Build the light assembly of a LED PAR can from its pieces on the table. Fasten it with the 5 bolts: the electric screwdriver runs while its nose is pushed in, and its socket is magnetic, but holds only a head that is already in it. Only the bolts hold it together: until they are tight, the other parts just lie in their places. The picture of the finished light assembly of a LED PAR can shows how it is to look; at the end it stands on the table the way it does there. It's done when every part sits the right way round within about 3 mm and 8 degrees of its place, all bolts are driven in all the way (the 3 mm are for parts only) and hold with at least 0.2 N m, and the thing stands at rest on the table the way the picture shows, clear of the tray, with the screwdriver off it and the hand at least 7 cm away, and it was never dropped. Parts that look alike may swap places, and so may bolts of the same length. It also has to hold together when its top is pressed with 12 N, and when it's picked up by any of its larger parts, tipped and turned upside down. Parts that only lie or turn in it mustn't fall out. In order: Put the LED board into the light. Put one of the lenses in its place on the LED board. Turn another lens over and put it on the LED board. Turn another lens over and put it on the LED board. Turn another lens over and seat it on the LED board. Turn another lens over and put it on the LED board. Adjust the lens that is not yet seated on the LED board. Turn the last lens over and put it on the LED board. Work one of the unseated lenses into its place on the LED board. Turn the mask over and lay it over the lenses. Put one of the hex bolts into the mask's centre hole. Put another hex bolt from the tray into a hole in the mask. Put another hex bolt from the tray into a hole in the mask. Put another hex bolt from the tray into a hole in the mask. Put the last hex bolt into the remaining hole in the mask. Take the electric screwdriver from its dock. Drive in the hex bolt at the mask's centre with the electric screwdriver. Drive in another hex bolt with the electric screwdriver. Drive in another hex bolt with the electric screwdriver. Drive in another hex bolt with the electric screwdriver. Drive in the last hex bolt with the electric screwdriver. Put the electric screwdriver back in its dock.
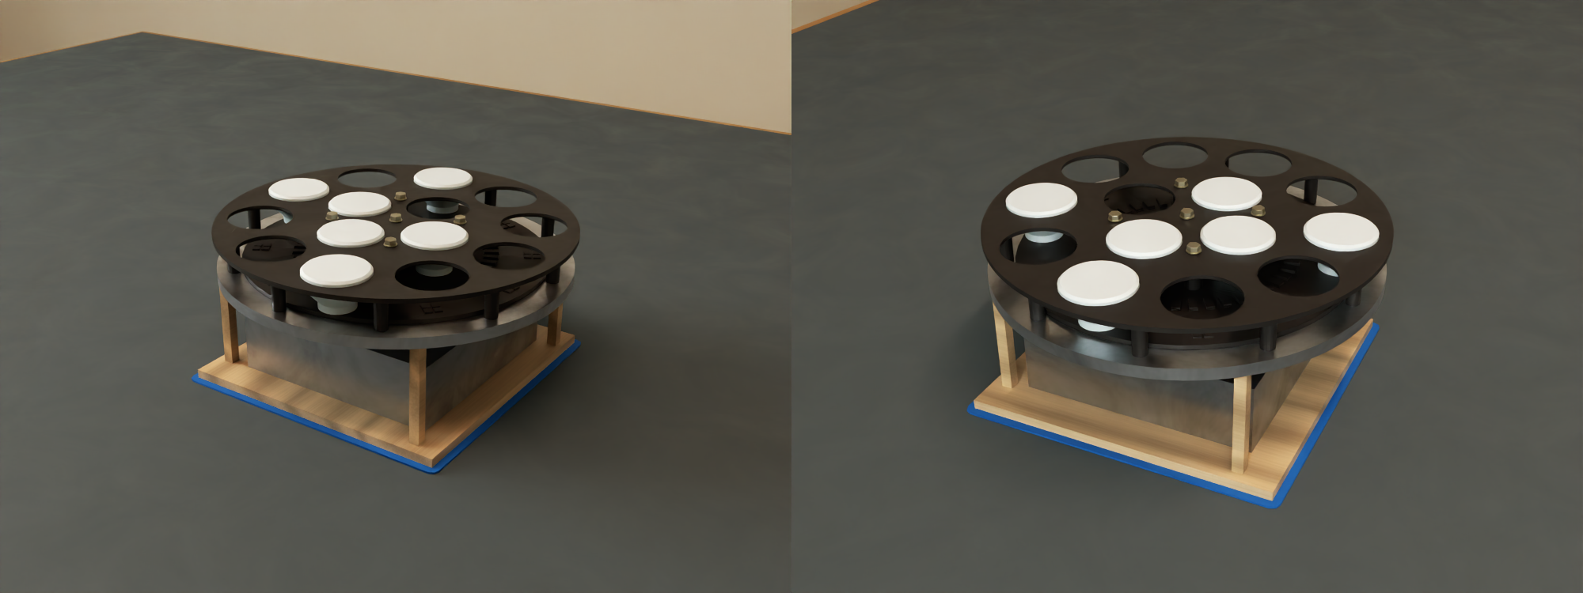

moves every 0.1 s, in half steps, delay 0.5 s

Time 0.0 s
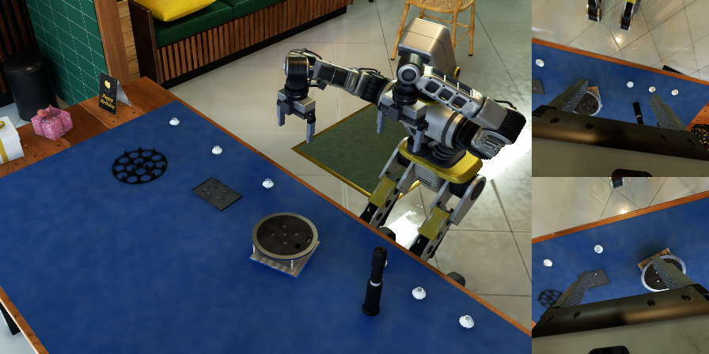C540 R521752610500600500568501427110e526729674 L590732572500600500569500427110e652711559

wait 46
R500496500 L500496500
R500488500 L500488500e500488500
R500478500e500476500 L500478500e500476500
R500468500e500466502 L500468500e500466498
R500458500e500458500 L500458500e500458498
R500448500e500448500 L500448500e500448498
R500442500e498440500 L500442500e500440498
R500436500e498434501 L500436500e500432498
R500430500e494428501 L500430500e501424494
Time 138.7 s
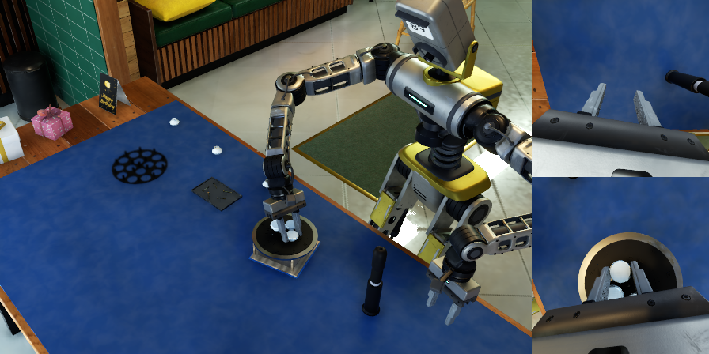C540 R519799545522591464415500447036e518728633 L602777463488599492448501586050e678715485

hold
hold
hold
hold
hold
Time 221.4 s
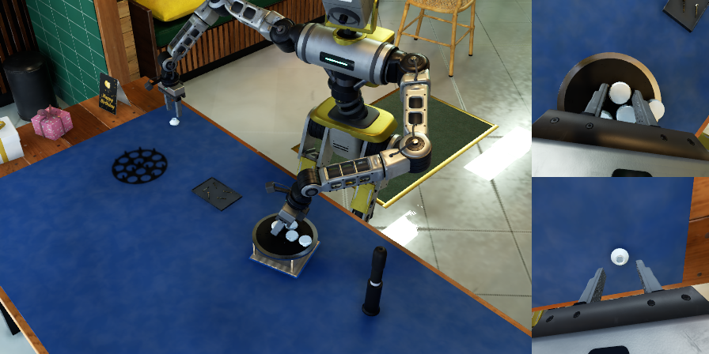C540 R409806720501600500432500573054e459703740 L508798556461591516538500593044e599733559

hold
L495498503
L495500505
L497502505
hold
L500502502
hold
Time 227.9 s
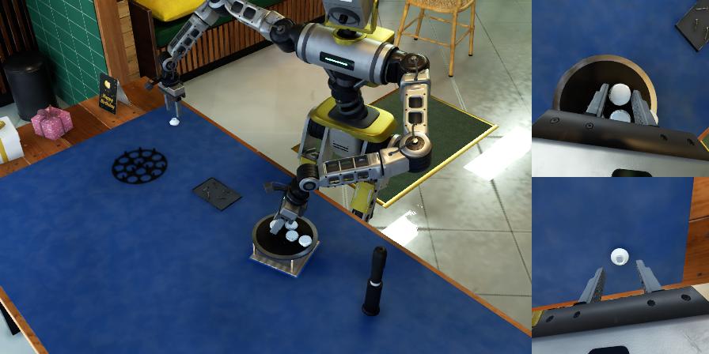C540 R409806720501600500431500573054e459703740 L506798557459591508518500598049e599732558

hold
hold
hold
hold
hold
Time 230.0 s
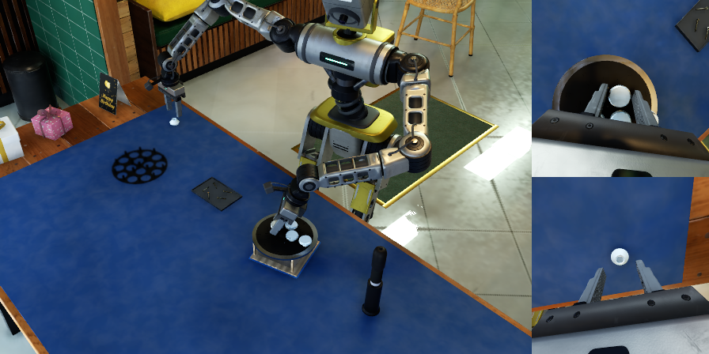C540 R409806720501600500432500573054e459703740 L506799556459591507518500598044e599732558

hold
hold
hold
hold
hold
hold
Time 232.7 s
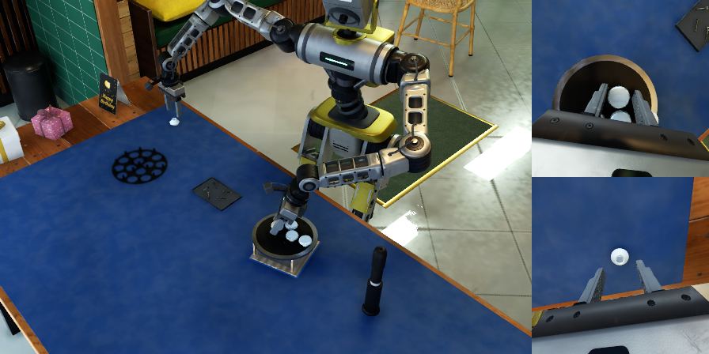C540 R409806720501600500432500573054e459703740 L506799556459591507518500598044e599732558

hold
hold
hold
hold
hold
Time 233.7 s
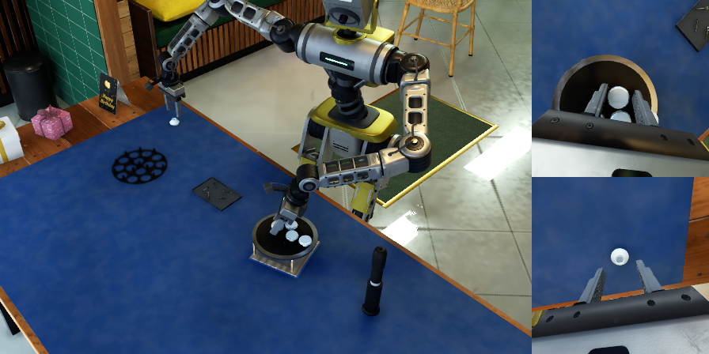C540 R409806720501600500432500573054e459703740 L506799556459591507518500598044e599732558

hold
hold
hold
hold
hold
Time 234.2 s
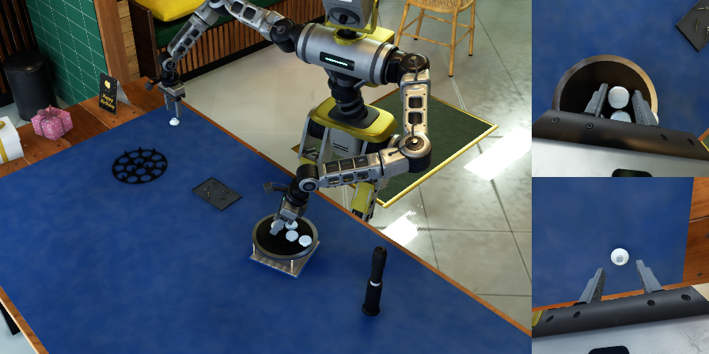C540 R409806720501600500432500573054e459703740 L506799556459591507518500598044e599732558

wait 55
L502500499500506500500
L504500499500516500500
L504502499500522500500
L502502499500524500500
L502500499500520500500
L502498499
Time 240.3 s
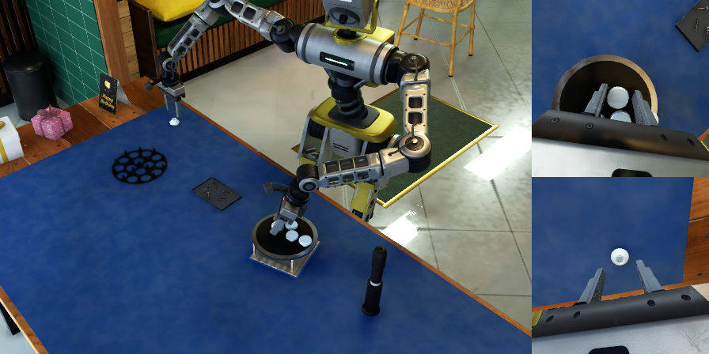C540 R409806720501600500432500573054e459703740 L506799556459591507518500598044e599732558

hold
L500500498
L500500498500500500489
hold
hold
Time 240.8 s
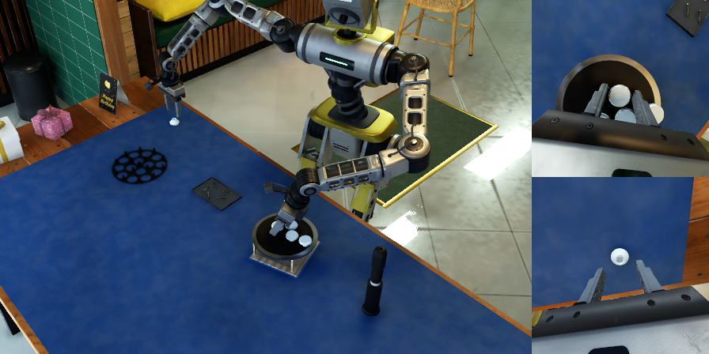C540 R409806720501600500432500573054e459703740 L507799556461591515535500594044e598733559

hold
hold
hold
L500498500
L500496500
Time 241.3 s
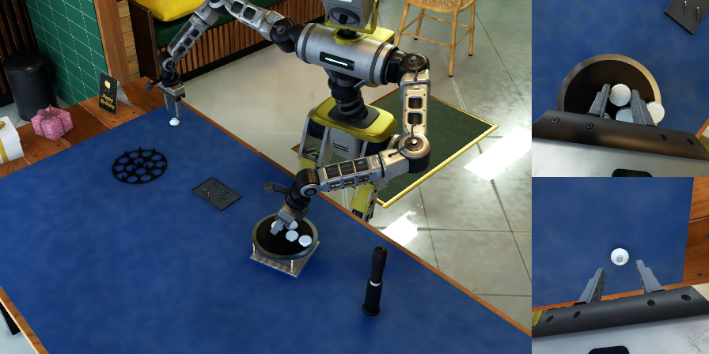C540 R409806720501600500432500573054e459703740 L507799556461591515536500593036e598733559

L500494500
L500494500
L500494502498500500500
L499496504495500497500
L497500505493500496500
L494502507495500497500
L497502503497500497500
hold
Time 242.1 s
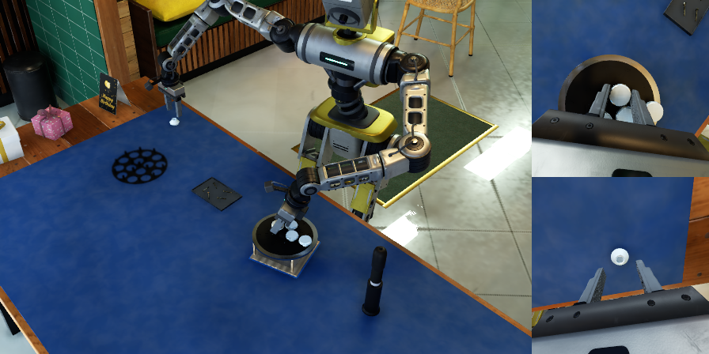C540 R409806720501600500432500573054e459703740 L507797556461591515536500593036e598733559

L500500500
hold
hold
hold
hold
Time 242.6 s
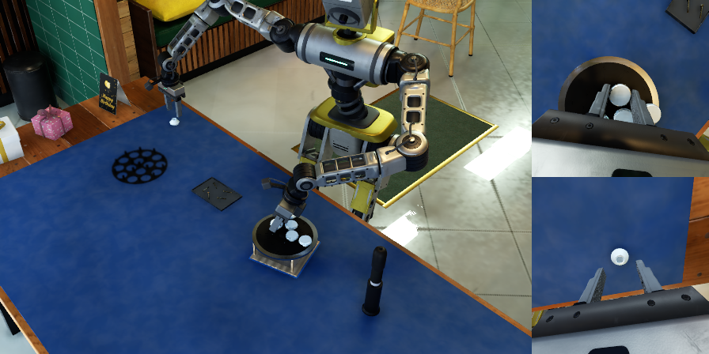C540 R409806720501600500432500573054e459703740 L506797557464592511536503593036e597731558

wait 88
L500502498
hold
L500502498
L500502500
L500504500
L502504500
L502504500
hold
L498504500
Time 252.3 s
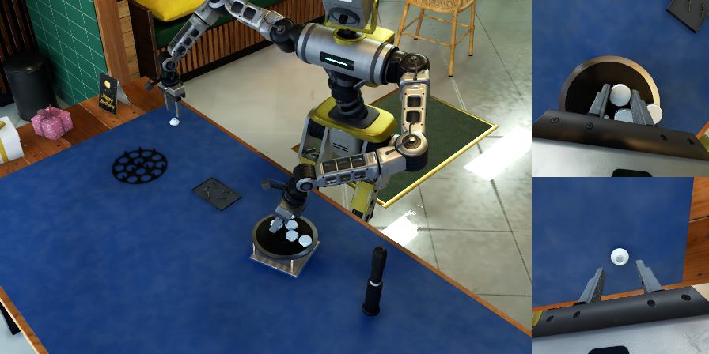C540 R409806720501600500432500573054e459703740 L507798557464593511536503593036e597731558

hold
L500504500
L500500500
hold
hold
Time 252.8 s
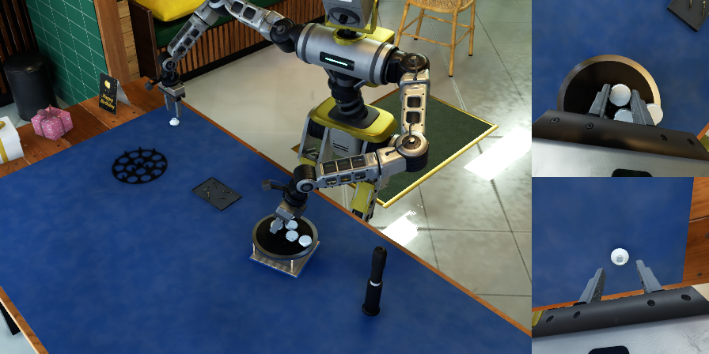C540 R409806720501600500431500573054e459703740 L507799557464593511536503593036e597732559

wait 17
L498500501
L498500500
hold
L500500498
hold
L502500499
L502502500
hold
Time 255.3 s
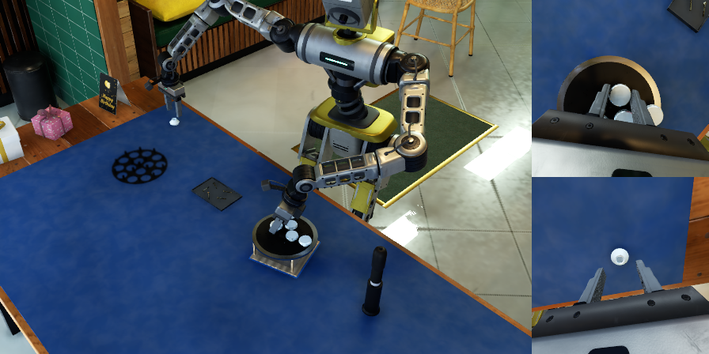C540 R409806720501600500432500573054e459703740 L506799557464593511536503593036e596732559

L501500502
hold
L500502500500500500508
hold
hold
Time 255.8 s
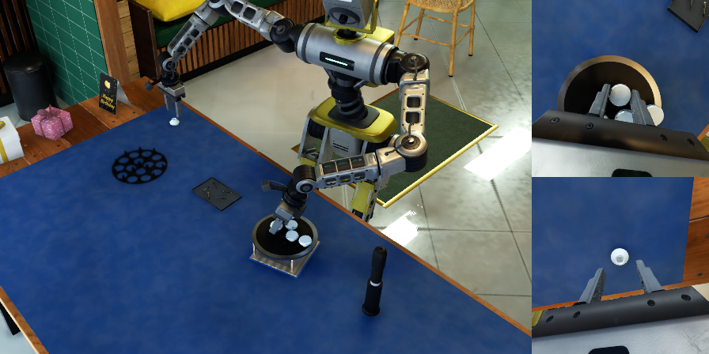C540 R409806720501600500432500573054e459703740 L506799557463592511536503593036e596732559

hold
hold
hold
hold
hold
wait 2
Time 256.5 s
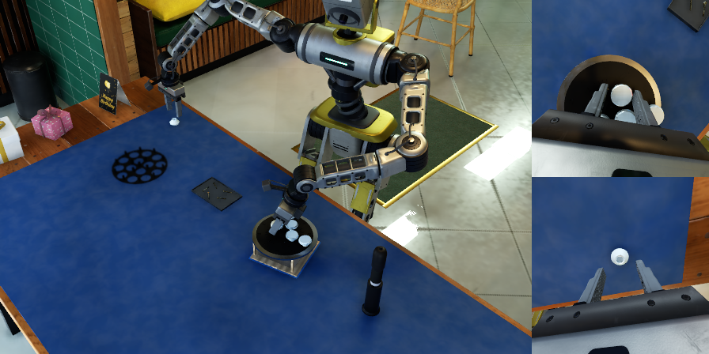C540 R409806720501600500432500573054e459703740 L507799557464592511536503593044e597732559

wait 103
L498500500
R500504500 L498496501
R499512498 L498488501
R497522497 L500478502
R494528499500500500492 L500468502
R497532497 L499458504501500502500
R497532497 L498450508506502510510
R499526496 L497440514514504520500
R499516496 L493432521518508527500
R499510498 L488424530524510537500
R500506500500500500487 L485420537528510544500
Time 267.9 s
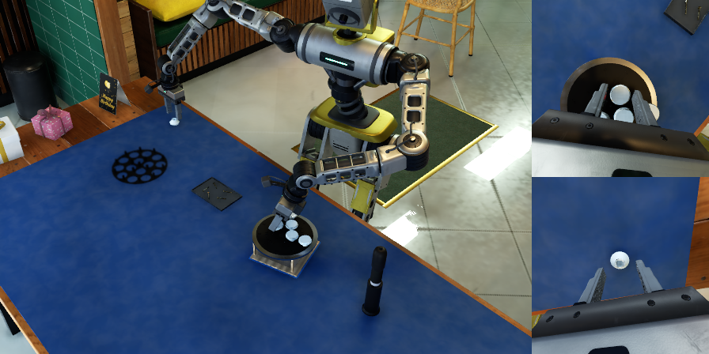C540 R409810719501600500432500573054e457706738 L506795557464593511536503593044e597730558

R500504500 L484418539528510546500
L485416537528510546500
L486416534528508546500
L488416530527508548500
L487416528527508550500
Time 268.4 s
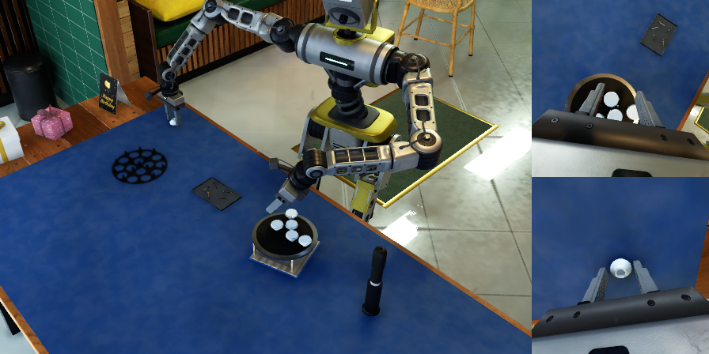C540 R408816719501600500432500573046e455709735 L505778562447581524540499591054e605729557

L485414529527506550500
L486414534525506547500
L488416534525504547500
L492426531522504545500
L496438524520502538500
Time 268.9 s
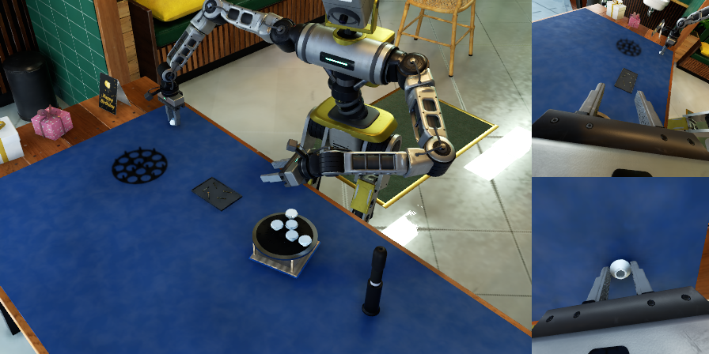C540 R408816719501600500431500573036e455710735 L501756571423544546549496587054e614738560

L498456518514502526500
L497472512511500515500
L499488506504500507500
hold
hold
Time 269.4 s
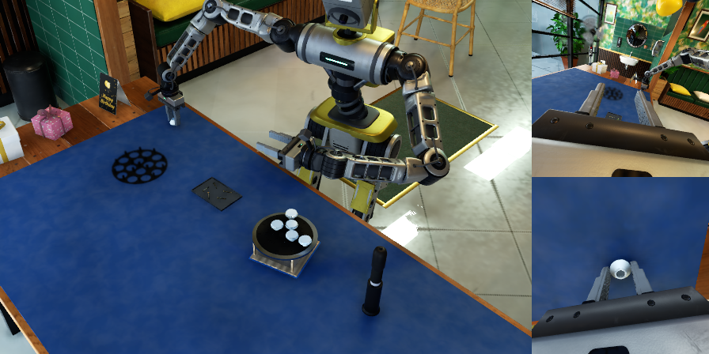C540 R408816719501600500431500573036e455710735 L498734579416497554554499584054e613751566

hold
hold
hold
R500500500
R500496500
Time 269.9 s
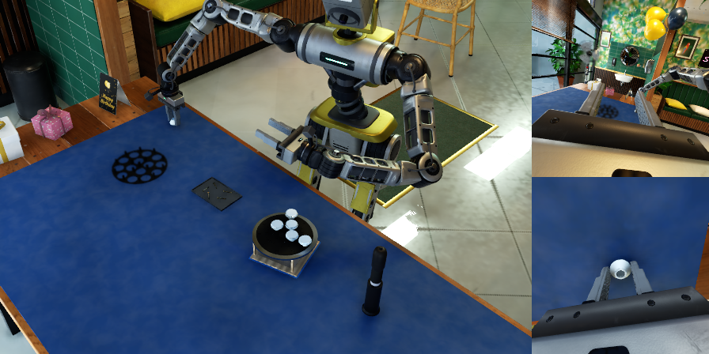C540 R408816719501600500431500573036e455710735 L498727582418482554555500584054e610757570

R500488502
R501476502 L500498500
R504464499
R509458490497500495500
R519456474494498490500
R531456448489498485500
R544454429485496478500
R552454416482496473500
R557452411480496472500
